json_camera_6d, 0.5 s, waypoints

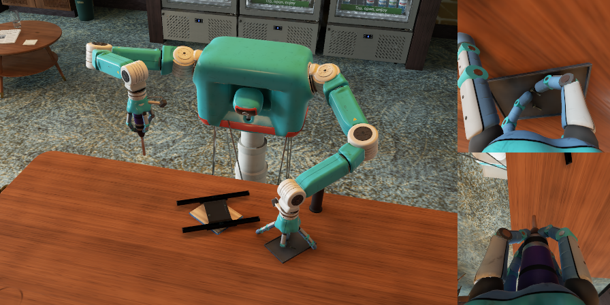R -307 -89 1656, 0 80 60, -81 35 -47, 23, tips 0 -16 122, 18 0 122, 0 21 122, -18 0 122. L 190 299 1567, -1 81 58, 34 -54 77, 11, tips 0 12 111, 96 0 108, 0 -12 111, -96 0 108. Base. Camera 1156, 1 -81 -58
{"right": {"position": [-0.307, -0.089, 1.656], "rotation": [0.588, 0.486, -0.647, -0.809, 0.352, -0.471], "gripper": 0.023, "thumb": [0.000, -0.016, 0.122], "index": [0.018, 0.000, 0.122], "middle": [0.000, 0.021, 0.122], "ring": [-0.018, 0.000, 0.122]}, "left": {"position": [0.190, 0.299, 1.567], "rotation": [-0.938, -0.213, 0.272, 0.345, -0.543, 0.765], "gripper": 0.011, "thumb": [0.000, 0.012, 0.111], "index": [0.096, 0.000, 0.108], "middle": [0.000, -0.012, 0.111], "ring": [-0.096, 0.000, 0.108]}, "base": [0.000, 0.000, 0.000]}

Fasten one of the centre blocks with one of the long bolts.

{"right": {"position": [-0.308, -0.089, 1.655], "rotation": [0.588, 0.486, -0.647, -0.809, 0.352, -0.471], "gripper": 0.008, "thumb": [0.000, 0.005, 0.108], "index": [-0.019, 0.007, 0.089], "middle": [0.000, -0.019, 0.087], "ring": [0.017, 0.008, 0.094]}, "left": {"position": [0.190, 0.299, 1.568], "rotation": [-0.938, -0.213, 0.272, 0.345, -0.544, 0.765], "gripper": 0.000, "thumb": [0.000, 0.004, 0.111], "index": [0.096, 0.000, 0.108], "middle": [0.000, -0.005, 0.111], "ring": [-0.096, 0.000, 0.108]}, "base": [0.000, 0.000, 0.001]}
